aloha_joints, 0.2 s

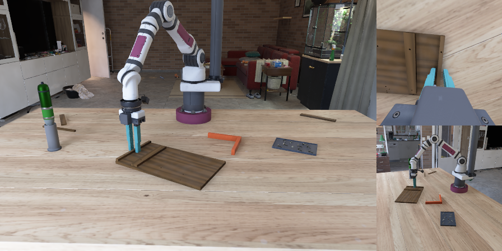R joints 27 48 94 -12 44 -10, 391 -199 22, 0 0 -100, -47 -88 0, 20. Camera 1231 17 410, -94 -3 -34, -3 100 0
[0.470, 0.841, 1.638, -0.204, 0.774, -0.175, 0.24]

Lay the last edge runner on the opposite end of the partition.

[0.473, 0.812, 1.642, -0.212, 0.803, -0.186, 0.34]
